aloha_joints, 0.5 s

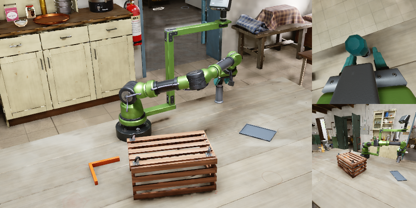R joints -45 74 83 76 -63 79 -81, -67 531 124, -60 8 -80, 15 99 -1, 50. Camera 1514 -548 981, -81 36 -46, 42 90 -4
[-0.783, 1.283, 1.457, 1.323, -1.106, 1.373, -1.421, 0.53]

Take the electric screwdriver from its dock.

[-0.783, 1.283, 1.457, 1.323, -1.106, 1.373, -1.422, 0.11]
